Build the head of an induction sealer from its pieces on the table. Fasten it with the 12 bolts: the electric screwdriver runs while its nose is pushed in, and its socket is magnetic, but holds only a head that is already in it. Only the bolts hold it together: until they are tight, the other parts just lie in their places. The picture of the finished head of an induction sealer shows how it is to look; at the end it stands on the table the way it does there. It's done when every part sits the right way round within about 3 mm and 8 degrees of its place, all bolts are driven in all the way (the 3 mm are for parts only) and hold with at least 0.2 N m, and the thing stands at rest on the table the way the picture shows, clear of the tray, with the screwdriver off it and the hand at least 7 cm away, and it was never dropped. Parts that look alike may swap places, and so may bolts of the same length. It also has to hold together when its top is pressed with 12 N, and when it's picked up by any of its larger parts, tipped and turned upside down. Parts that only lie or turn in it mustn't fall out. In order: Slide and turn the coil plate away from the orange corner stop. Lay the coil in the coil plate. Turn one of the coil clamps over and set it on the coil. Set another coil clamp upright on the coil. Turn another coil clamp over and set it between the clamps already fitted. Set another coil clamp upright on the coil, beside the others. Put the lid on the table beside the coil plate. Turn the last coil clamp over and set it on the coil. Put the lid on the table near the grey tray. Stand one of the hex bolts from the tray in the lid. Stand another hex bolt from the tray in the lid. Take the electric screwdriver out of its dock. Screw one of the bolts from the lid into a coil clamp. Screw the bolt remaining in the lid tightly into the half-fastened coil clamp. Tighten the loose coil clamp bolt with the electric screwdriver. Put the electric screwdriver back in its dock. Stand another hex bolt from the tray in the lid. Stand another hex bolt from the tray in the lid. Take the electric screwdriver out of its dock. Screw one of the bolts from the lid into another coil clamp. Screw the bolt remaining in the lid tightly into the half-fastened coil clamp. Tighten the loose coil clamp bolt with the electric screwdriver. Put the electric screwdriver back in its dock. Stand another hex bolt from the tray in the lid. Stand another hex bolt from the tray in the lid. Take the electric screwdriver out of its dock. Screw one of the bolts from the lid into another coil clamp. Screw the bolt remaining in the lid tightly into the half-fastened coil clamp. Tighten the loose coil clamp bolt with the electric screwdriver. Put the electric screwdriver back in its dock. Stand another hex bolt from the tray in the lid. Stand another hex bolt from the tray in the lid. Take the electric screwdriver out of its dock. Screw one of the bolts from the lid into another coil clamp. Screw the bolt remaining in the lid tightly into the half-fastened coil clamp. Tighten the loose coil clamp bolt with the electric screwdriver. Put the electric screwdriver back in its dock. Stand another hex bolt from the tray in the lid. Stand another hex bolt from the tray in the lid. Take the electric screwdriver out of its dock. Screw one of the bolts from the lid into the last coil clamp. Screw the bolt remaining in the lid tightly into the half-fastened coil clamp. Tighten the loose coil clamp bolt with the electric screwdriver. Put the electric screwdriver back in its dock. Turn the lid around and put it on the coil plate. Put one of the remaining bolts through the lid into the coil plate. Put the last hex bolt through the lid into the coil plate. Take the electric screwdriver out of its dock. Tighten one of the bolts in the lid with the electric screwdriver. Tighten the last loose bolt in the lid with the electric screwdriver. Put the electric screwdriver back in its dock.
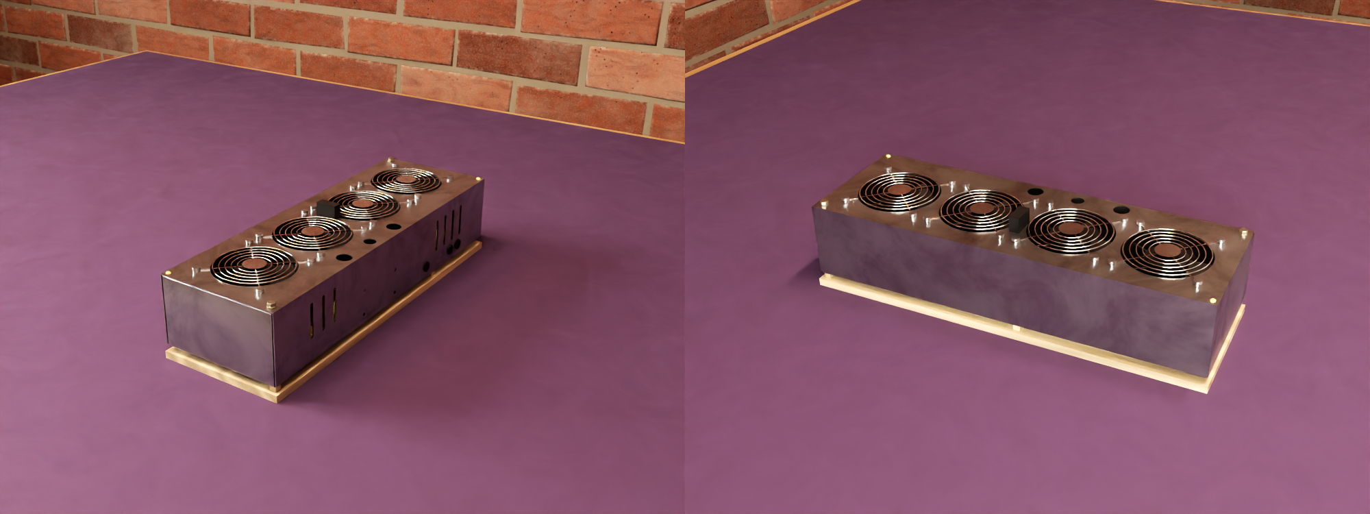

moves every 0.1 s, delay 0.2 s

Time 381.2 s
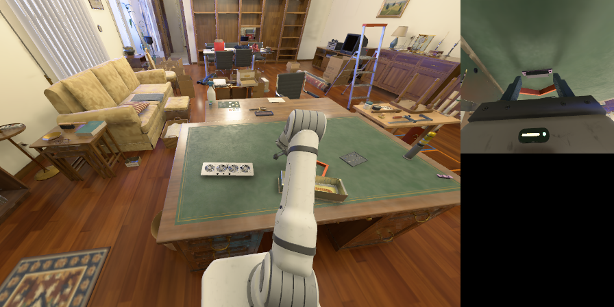C542 R607672412561579505493500600066e556563348

R503498499499500515510
R505499500499500517500
R505500500499500518500
R505501500499501519500
R505500500499501519500
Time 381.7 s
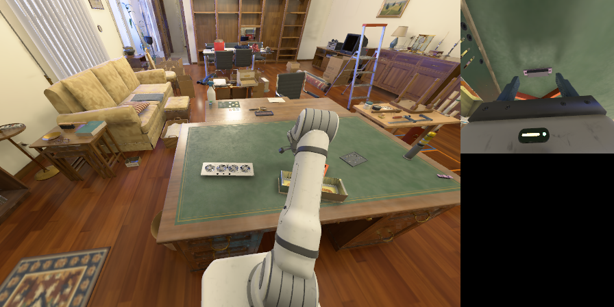C542 R609670412538592503493500600076e562561344

R504500501500500518500
R502499501500499516500
R501499501500499512500
R500499501501499508500
hold
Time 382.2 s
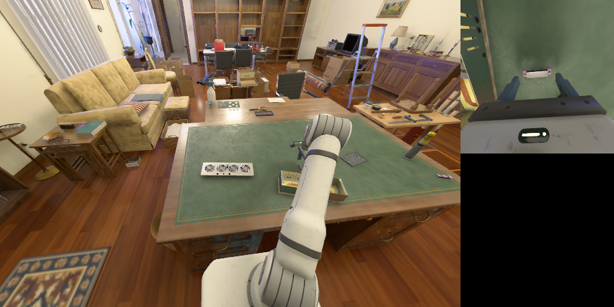C542 R611669413507600502493499600076e572565343

hold
R500500500
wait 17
R500500500500500500486
R501504499
R502508499
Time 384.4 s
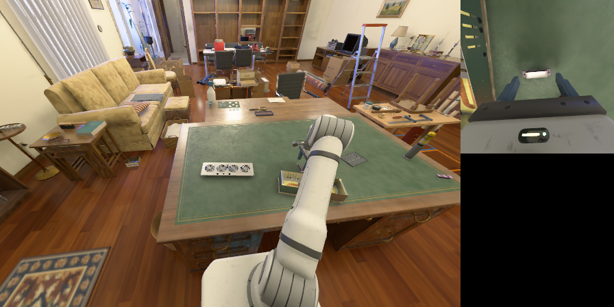C542 R611669413503600503492497600076e574566343

R502513499499501500500
R501516499
R500513499
R500508499
hold
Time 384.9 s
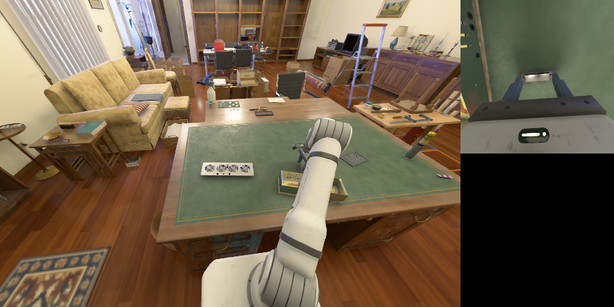C542 R612675412503600502493498600062e575570345

hold
R500500500501500500460
R500500500501500500460
R500500500500500500460
hold
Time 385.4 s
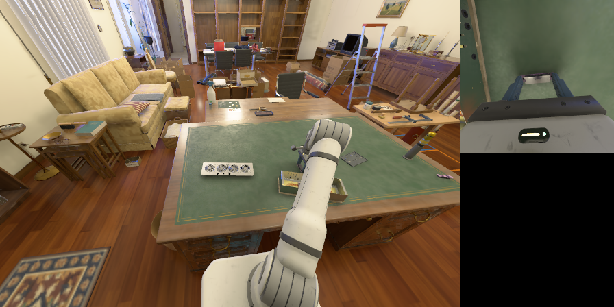C542 R612677412503600503493498600062e575570345

hold
R500499500
R500499500500500500460
R500500500500500500490
R500500500500500500490
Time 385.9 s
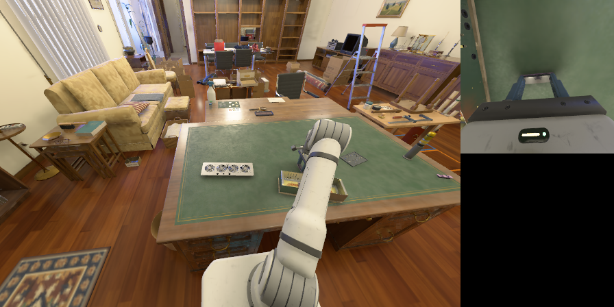C542 R612676412503600502493498600052e575570345

R500500500500500500490
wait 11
R500499500
R500497500
R500494499
R499487497
R498479495500501500500
R496470492500502500500
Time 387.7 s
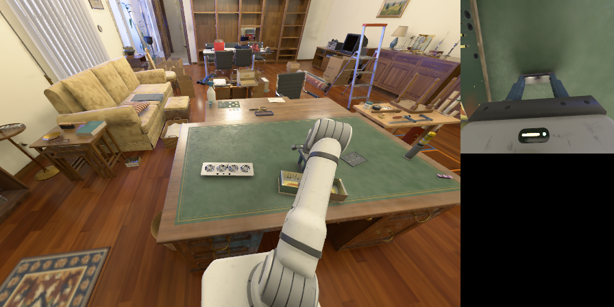C542 R612674412503600502493498600052e575568344

R493465487500503500500
R489463480500504500500
R485465473499505500500
R482469467499507500500
R480474463499508501500
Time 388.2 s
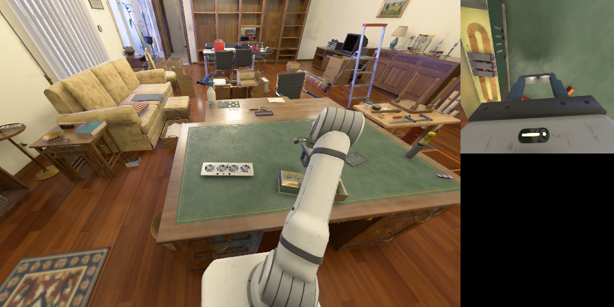C542 R608658405503600503499497600052e571557337

R479483460499508501500
R479493459500508500500
R480504463500507500500
R482513468499506500500
R486524478499504500500
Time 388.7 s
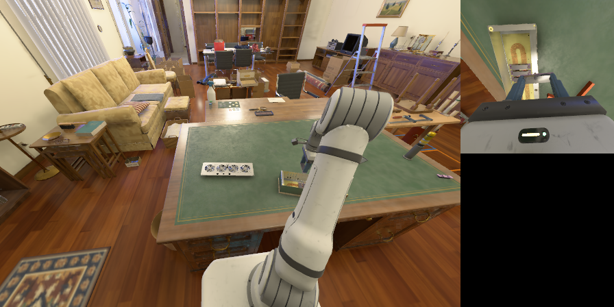C542 R597649384503600502513497599052e563539321

R491530486500503500500
R495529492
R499525495
R500519498
R501512500
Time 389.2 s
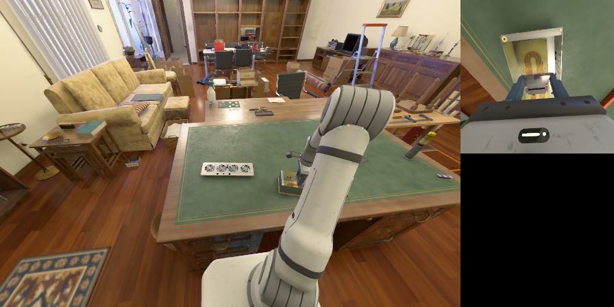C542 R591664375503600501519498598052e562539321

R500506500
hold
hold
hold
hold
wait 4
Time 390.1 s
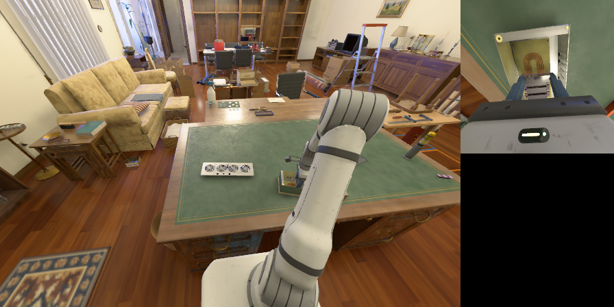C542 R591667375504600501519498598052e563540322

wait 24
R500500499
R500503499
R500506498500499500500
R499509497
R499510497500499500500
R499508498
R499505499
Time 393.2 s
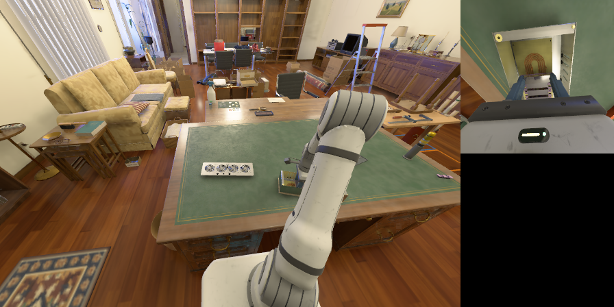C542 R591670374503600501518498598052e564542324

hold
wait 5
R500501500
hold
R500502500
R500502500
